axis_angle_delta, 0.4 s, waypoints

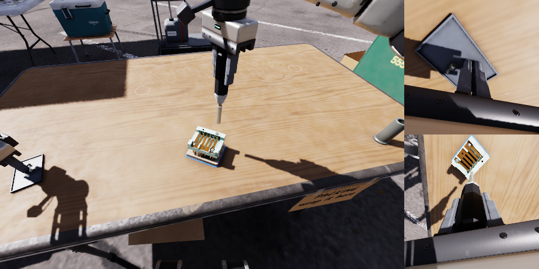R 493 -51 279, 0 -1 -100, 83 55 -1, 34. L 398 569 16, 0 -1 -100, 38 93 -1, 4. Base. Head 0 49. Camera 118 0 496, 66 0 -75, 0 -100 0

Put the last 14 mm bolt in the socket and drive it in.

right position: -4.7 6.3 1.6; rotation: -0.35 -0.89 0.31 0.1; gripper: 0.0
left position: -0.2 -1.6 3.8; rotation: -0.76 -0.14 -0.64 3.7; gripper: 0.0
base: 0.0 0.0 0.0
